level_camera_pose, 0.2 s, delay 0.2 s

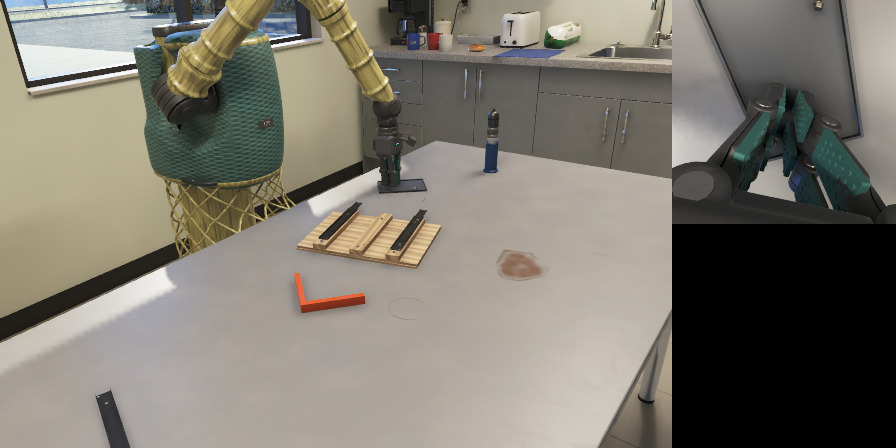R 137 593 1588, 3 100 -2, -57 0 -82, 11. Base. Camera 1374, -3 42 91, 100 6 0
R534648647503600498443500418011 B500500500

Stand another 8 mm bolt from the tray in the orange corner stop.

R534648647503600498443500418003
